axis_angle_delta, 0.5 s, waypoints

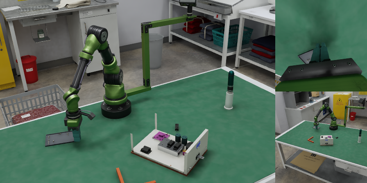R 183 -285 34, 0 -1 -100, 87 -50 1, 6. Camera 1417 -569 905, -79 40 -46, 47 88 -4

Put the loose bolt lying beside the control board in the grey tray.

position: -5.0 -2.9 -1.3; rotation: -0.05 0.01 -1.00 6.2; gripper: 0.5
